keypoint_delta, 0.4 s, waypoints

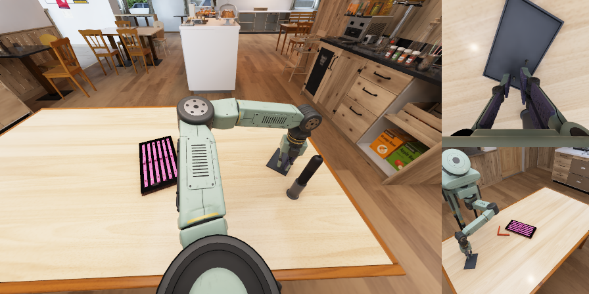R 280 521 412, -1 100 0, 97 1 -23, 18. Base. Head -2 45. Camera 556, 0 71 71, 100 0 0

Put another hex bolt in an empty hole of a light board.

R499502500508500498493500502 B500500500
